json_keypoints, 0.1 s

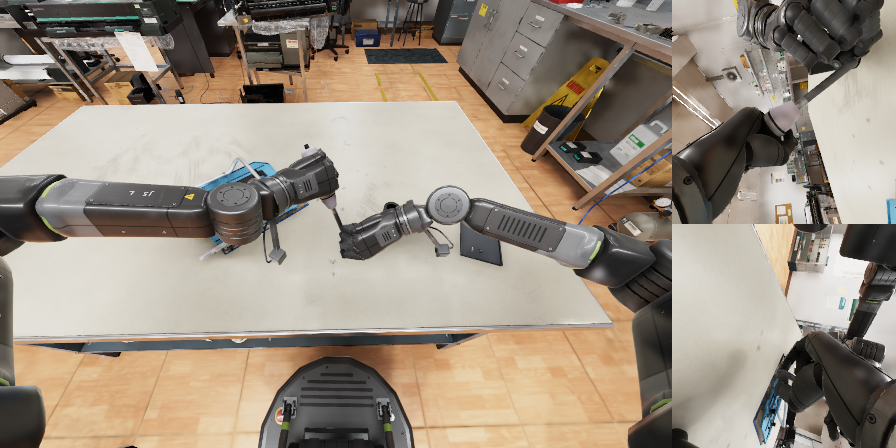R 432 -15 823, 50 63 -60, -79 62 0, 0, tips 19 39 106, 19 52 108, 6 44 64, -10 42 57, -22 41 52. L 533 35 933, 91 -4 -42, -6 97 -22, 0, tips 36 -63 103, 20 -36 71, 6 -34 70, -9 -31 65, -21 -29 64. Base. Camera 153 1 1259, 59 1 -80, 1 -100 0
{"right": {"points": [372.5, -90.4, 895.0, 439.8, -20.8, 823.4, 424.1, -8.5, 823.4], "thumb": [18.7, 39.5, 106.5], "index": [19.0, 52.1, 107.9], "middle": [6.1, 44.3, 64.0], "ring": [-10.0, 42.2, 57.2], "little": [-21.7, 40.9, 52.1]}, "left": {"points": [424.5, 39.3, 983.5, 532.8, 44.7, 931.1, 534.0, 25.2, 935.4], "thumb": [35.7, -63.3, 102.6], "index": [19.6, -35.6, 70.6], "middle": [5.6, -34.2, 70.2], "ring": [-9.0, -30.5, 65.5], "little": [-21.4, -29.3, 64.1]}, "base": [0.0, 0.0, 0.000]}

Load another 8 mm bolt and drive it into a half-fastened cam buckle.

{"right": {"points": [372.5, -90.3, 895.4, 439.9, -20.7, 823.9, 424.1, -8.4, 823.9], "thumb": [18.2, 42.8, 104.1], "index": [19.9, 49.2, 106.1], "middle": [6.0, 44.4, 64.5], "ring": [-10.0, 42.4, 56.9], "little": [-21.3, 40.7, 52.3]}, "left": {"points": [424.3, 39.2, 984.3, 532.3, 44.7, 931.3, 533.6, 25.2, 935.7], "thumb": [34.2, -64.9, 101.6], "index": [21.6, -45.6, 55.6], "middle": [5.4, -46.0, 58.9], "ring": [-10.3, -43.5, 53.5], "little": [-21.7, -40.3, 46.4]}}
